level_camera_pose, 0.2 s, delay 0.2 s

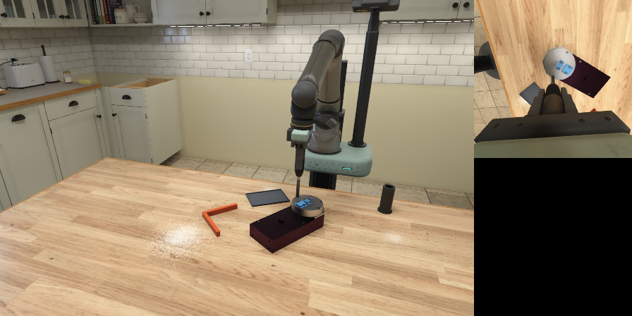R 197 408 930, 0 100 0, -34 0 -94, 30. Base. Camera 608, -1 38 92, 100 2 0
R549602483500600500466500406030 B500500500

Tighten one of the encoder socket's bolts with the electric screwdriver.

R552597478500600500466500406000
